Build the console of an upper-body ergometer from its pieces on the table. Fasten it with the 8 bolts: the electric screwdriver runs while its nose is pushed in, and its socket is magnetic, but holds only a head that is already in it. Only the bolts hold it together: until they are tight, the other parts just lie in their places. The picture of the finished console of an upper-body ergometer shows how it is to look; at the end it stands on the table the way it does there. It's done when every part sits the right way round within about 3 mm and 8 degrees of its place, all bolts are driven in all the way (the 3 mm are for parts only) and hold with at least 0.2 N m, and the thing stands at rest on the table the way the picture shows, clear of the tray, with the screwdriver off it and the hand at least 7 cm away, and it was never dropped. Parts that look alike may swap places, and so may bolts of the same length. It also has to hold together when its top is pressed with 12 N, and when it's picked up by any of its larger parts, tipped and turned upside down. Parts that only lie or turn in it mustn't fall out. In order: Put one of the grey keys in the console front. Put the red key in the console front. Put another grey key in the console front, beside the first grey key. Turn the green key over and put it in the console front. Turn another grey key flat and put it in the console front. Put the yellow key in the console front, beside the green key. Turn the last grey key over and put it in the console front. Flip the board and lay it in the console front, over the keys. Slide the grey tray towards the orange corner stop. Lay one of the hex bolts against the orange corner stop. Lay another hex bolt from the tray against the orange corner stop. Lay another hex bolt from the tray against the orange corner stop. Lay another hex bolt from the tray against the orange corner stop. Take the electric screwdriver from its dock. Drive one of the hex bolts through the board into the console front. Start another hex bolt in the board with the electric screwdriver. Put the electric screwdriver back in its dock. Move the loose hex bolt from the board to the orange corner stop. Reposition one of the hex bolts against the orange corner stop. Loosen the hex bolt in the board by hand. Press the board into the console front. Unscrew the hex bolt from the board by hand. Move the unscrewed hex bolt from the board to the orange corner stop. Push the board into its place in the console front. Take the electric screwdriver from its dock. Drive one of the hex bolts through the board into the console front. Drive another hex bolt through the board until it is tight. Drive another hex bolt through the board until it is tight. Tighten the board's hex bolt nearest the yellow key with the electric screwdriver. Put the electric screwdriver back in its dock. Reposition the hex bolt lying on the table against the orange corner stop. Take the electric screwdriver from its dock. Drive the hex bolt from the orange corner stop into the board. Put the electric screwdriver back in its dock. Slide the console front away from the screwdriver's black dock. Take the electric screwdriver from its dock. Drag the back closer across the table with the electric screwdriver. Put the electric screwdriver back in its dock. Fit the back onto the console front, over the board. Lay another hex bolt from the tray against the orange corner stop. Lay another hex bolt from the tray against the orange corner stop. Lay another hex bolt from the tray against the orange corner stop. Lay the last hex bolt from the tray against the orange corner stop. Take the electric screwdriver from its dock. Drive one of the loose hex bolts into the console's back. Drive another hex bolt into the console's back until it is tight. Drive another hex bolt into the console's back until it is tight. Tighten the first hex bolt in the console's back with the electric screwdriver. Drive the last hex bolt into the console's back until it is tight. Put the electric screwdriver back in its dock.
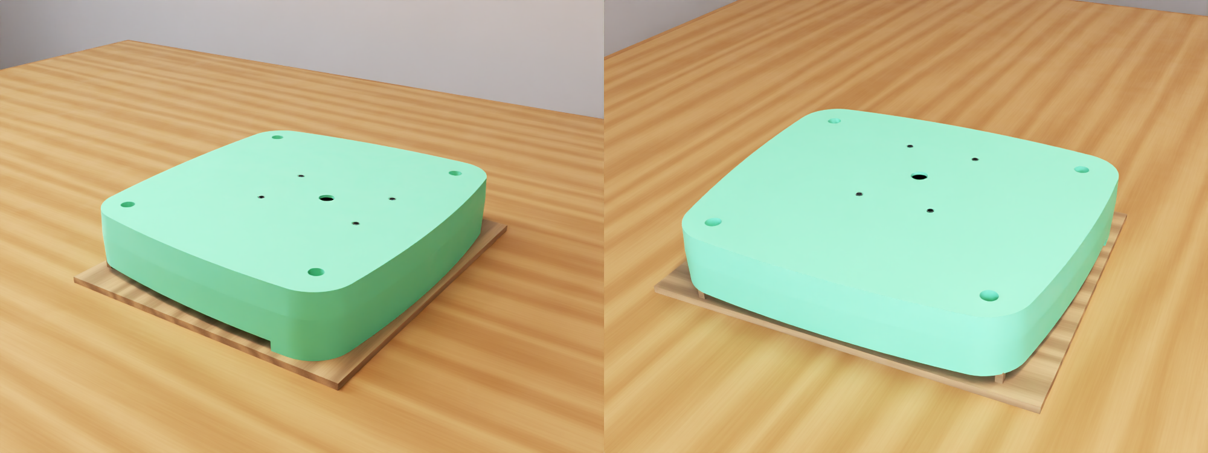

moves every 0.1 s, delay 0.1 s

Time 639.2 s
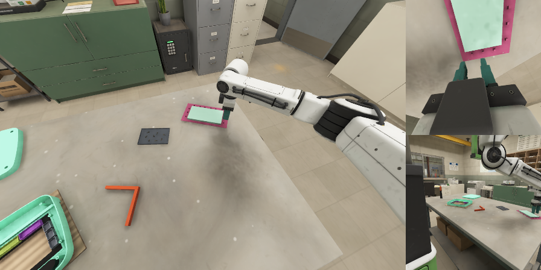C556 R528631367499600501522500597034e584564301 E480556

R499520498
R500522499
R500520499500500500500
R500517499e496504499
R500511499
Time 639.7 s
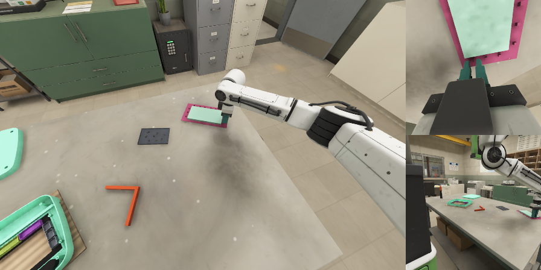C556 R528641367499600500522500597015e581568300 E480556

hold
hold
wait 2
R500500500
R500501500
R500503500
